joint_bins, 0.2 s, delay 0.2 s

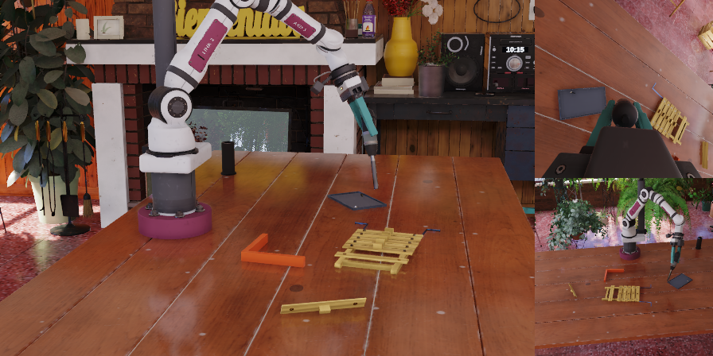R joints -41 30 92 -48 57 20, 430 243 195, 44 -16 -89, 36 -87 33, 33. Camera 556 -1611 514, -20 95 -23, 98 20 -1

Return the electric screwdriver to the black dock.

115 128 122 137 132 111 0
